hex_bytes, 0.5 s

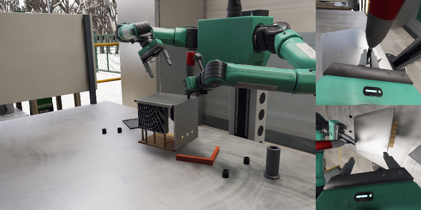R 5 140 1248, 38 81 -44, -78 54 32, 90. L 118 222 1130, -36 44 82, 92 4 38, 10. Camera 438, -1 24 97, 100 3 0

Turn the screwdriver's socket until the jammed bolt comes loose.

8027FB8048007FF7FF2E37F67F1805BD07C05FCFFF
